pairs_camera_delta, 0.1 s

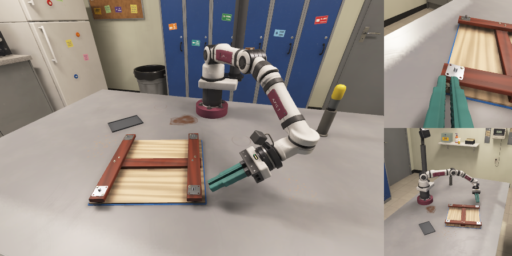R 57 148 468, -86 49 15, -15 -52 84, 6. Camera 434, -2 -85 -52

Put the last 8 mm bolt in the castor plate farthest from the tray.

position x=-5 y=+1 z=-1 grip=-6
